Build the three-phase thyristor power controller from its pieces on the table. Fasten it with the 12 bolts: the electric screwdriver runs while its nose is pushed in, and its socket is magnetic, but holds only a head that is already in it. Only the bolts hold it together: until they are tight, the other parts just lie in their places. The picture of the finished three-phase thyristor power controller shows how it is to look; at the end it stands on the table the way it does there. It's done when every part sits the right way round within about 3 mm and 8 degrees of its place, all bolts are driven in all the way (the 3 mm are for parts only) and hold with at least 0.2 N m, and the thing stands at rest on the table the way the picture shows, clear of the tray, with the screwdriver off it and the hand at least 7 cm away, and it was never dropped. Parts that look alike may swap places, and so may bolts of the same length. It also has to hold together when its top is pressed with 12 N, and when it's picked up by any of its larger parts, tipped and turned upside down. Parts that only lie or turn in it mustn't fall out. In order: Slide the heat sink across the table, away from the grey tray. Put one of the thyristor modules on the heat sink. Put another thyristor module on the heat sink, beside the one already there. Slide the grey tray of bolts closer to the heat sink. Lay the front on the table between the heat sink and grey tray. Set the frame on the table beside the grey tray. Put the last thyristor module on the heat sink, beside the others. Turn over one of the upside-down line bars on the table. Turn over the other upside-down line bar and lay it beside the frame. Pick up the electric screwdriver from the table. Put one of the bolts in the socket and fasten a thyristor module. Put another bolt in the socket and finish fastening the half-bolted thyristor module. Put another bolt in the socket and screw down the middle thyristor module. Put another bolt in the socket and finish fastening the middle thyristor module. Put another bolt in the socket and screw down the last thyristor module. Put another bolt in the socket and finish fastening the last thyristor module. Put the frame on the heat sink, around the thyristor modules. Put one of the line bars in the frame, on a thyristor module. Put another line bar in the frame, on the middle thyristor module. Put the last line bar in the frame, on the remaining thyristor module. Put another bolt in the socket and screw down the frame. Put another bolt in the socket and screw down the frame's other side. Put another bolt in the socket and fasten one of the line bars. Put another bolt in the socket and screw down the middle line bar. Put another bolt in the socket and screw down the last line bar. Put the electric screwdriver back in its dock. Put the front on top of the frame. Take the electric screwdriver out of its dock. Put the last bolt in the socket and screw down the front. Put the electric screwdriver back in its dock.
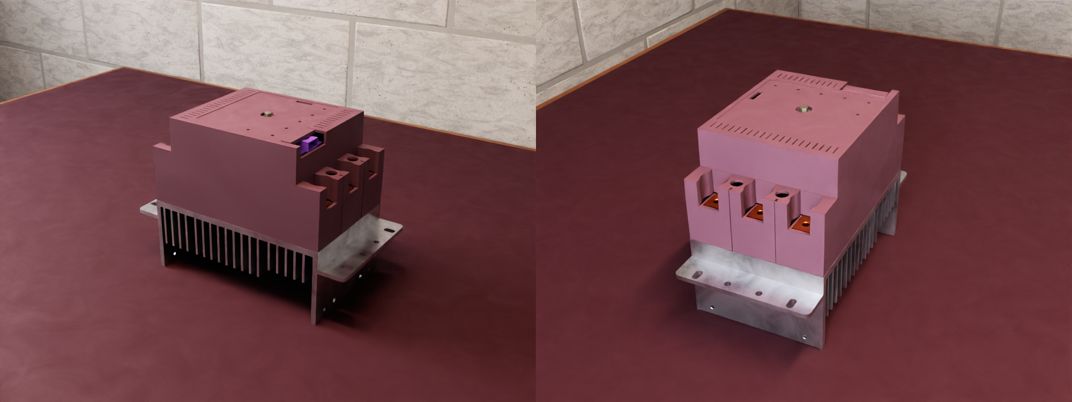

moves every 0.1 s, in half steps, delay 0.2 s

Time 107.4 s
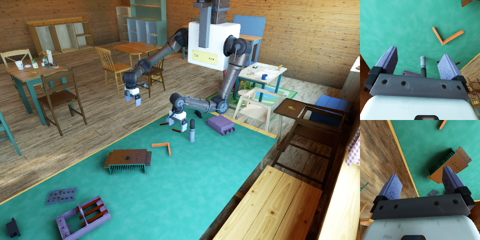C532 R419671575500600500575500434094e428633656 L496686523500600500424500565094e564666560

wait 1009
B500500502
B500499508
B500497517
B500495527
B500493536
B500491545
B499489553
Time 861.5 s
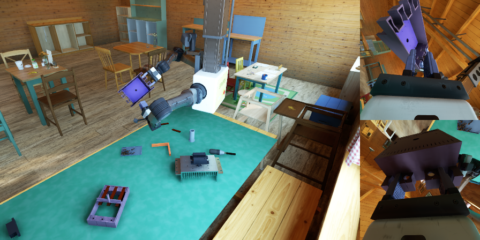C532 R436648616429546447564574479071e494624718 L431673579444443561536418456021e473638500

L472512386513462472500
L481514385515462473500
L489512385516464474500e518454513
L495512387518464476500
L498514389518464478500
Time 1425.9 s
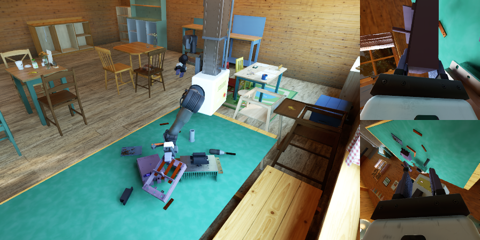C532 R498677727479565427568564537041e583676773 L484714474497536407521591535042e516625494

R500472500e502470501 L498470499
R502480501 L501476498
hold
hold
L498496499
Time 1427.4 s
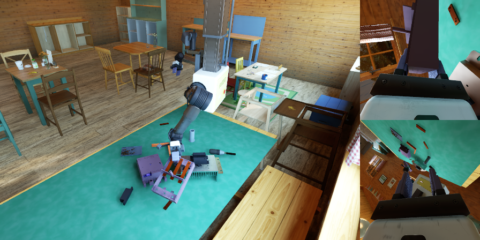C532 R489671721486565425564564543041e572670775 L498709468506536407518591537042e525620491

B500500575
B500500575
B500500571
B500500565
B500500555
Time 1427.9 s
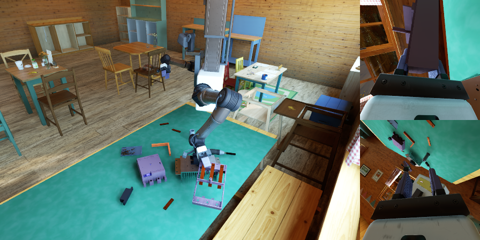C532 R466671700507565424550564559041e533670774 L542709457530536412507591540042e561620487

B500500543
B500500529
B500500514
hold
hold
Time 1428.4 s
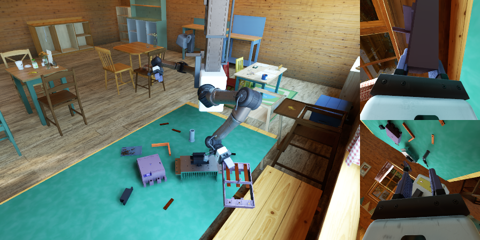C532 R455671684519565426540564566041e506670767 L568709457544536418501591541042e586620490

hold
hold
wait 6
L500498500
hold
hold
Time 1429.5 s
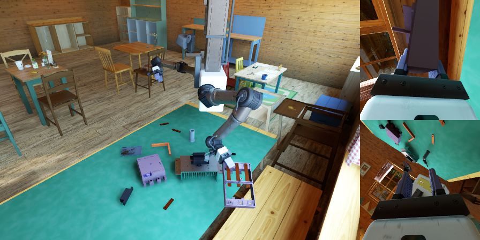C532 R455671684519565426540564566041e506670766 L569709457544536418501591541042e587620490

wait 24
R499500494 L495492496500502497500
R500498482502500501500 L479480491509504492500
R500498466502500504500 L460464482519508487500
R500496450503500505500 L442450476530514483500
R500496440503500505500 L432442472538520479500
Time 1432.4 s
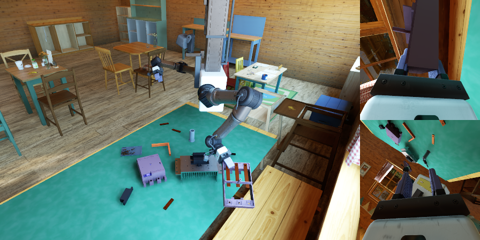C532 R455671682519565426540563566041e505670766 L567708457544539419503589545042e587618491

R501494436505500507500 L422440475542524478500
R501494433505500507500 L414444478543526476500e469450519
R500496435505500507500e456494469 L410450483542530478500
R498496436503498505500 L408452489544534482500
R500496438503498505500 L404454496542536483500
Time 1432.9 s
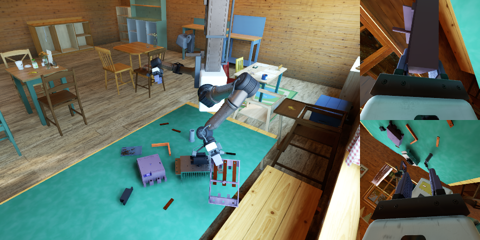C532 R455670667515569429536563569041e494671759 L549695451540562432527563573042e581604498

R501496436505500507500 L402458502544538485500e471496494
R501496436505500507500 L401460506543540486500
R501496436505500507500 L403460510545542490500
R503496437505500507500e459486458 L405464520542544493500
R503496437502500507500 L406468529541546498500
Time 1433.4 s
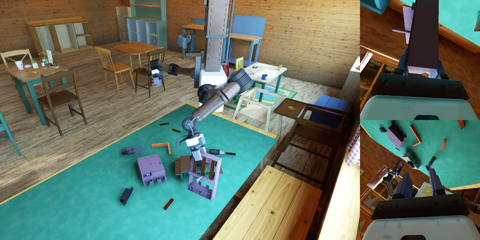C532 R455669651512573432532562572041e482670749 L524684451531583453559522578042e573600497

R503496437503500505500 L404470537541548500500
R501496436505500507500 L403472542540550502500
R498492433505498507500 L406474547539552506500
R498492433505498507500 L410478555539552509500
R498494436505500507500 L416480560538552513500
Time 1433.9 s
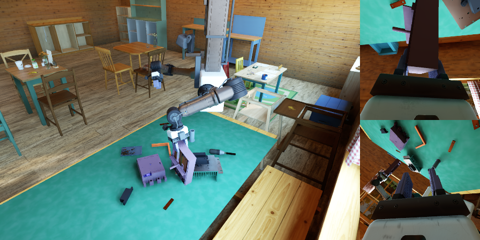C532 R456668634508576435529560574041e471667736 L499676460519596480587493549042e566608489

R500496438505500507500e471476447 L419482566537552515500
R500496438503500505500 L424482572536552519500
R501496436503498505500 L428486578533552522500
R501496436505500507500 L435490581532550527500
R501492436505500507500 L441494584533550530500
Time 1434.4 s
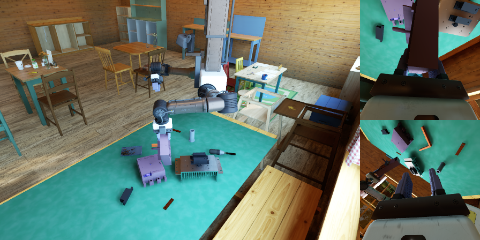C532 R455666617504579439524558577041e462661721 L477671477505599510600496499042e556622480

R500494438505500507500 L447494589532550534500
R500494438505498507500 L453492591530548536500
R500494435505498507500 L462494596528548539500
R499494432505500507500 L468498598525546542500
R501494433505500504500 L474502598525544544500
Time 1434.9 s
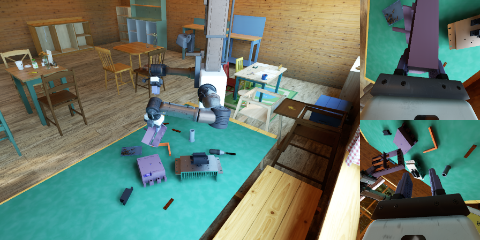C532 R456665601500582443521556580041e457656704 L462669499489592539586528458042e548639474

R501494436503500505500 L479504597524542546500
R500498440503498505500e497476441 L488508596523540550500
R499506445503498505500 L496510598521538553500e511502499
R498514459 L505516595519534555500
R500524474502500501500 L508526590518530551500
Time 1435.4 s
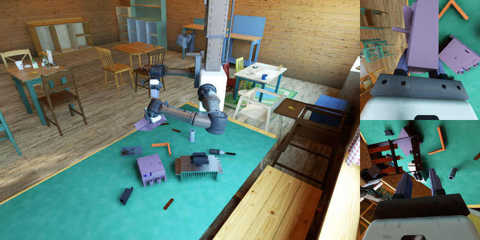C532 R456664584497584447517553583041e455650686 L456670525475573563545567441042e545644474

R500518484 L511522574515524544500
R497516487 L512520551512516533500
R498508493 L508510525507508516500
hold
hold
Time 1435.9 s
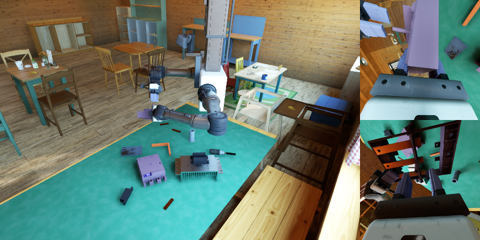C532 R455668577496585448516552584041e455652679 L457676546465551578498583444042e547646473

L499498502506500502500
hold
L500496500507500501500
hold
hold
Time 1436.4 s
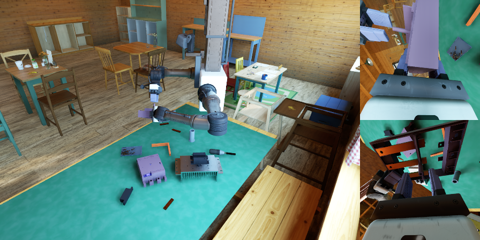C532 R456669576496585447516552584041e455652679 L458677547465550580495584446042e547646473

L500498500504500501500
hold
hold
L499496502504500501500
hold
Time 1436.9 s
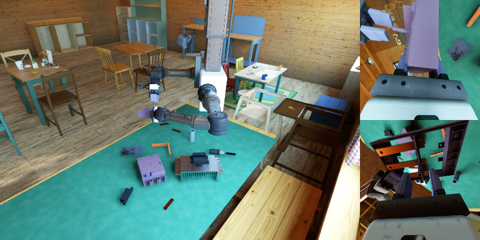C532 R456669576496585447516552584041e455652679 L458676546465548580495585447042e547646473

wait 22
R498504496
R500514490
R501526483
R501534477
R498538475498500499500
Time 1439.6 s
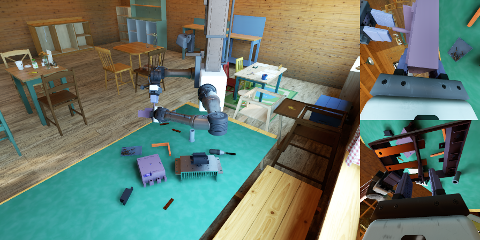C532 R456670576496585448516552584041e455653679 L458676547465548581495585447042e547646473

R498540475
R498534480e502514486
R500524484
R499512492
hold
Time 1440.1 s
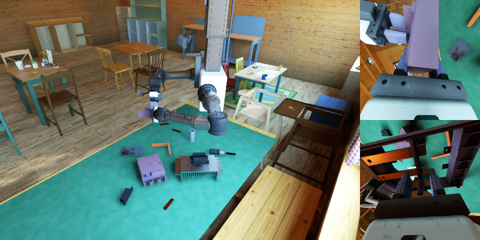C532 R455680569496585447516553583041e455658674 L458676547465548581495585447042e547646473

R498500499
R500500500500500500460
hold
hold
R498500499
hold
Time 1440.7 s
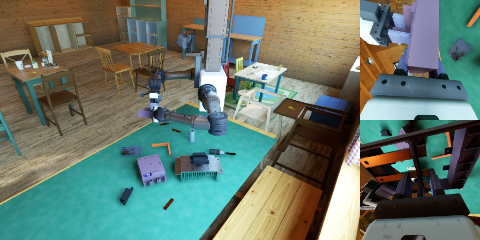C532 R456681568496585447516553583035e455659673 L458676547465548581495585447042e547646473

hold
L499498502
hold
hold
hold
hold
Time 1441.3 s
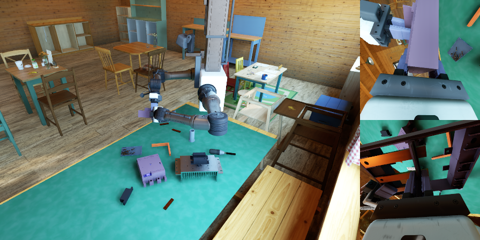C532 R455681568496585447516553584012e455659673 L458676547465548581495585447042e547647473

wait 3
L499498502500500500516
hold
L500496500
L505490491
L510486475e523496501
L516480462e536500501
L520474454
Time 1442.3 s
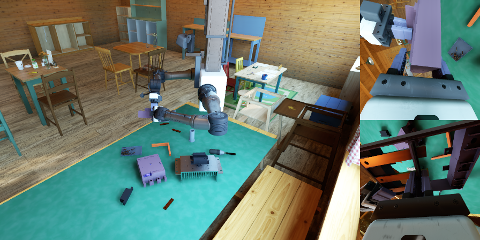C532 R455682568497585448516552584012e455659673 L458676547465548581495585447058e548646474

L520472451e541504503
L518472453e534512502
L515476463
L512482473e519508503
L506494487
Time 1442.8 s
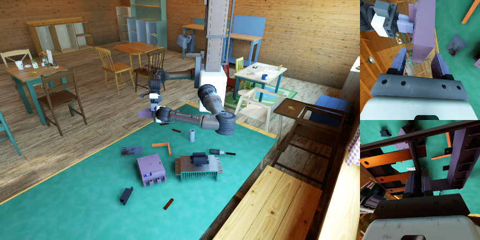C532 R456682568497585448516552584012e455659673 L463669535465548581495585447058e558647474

hold
hold
hold
hold
hold
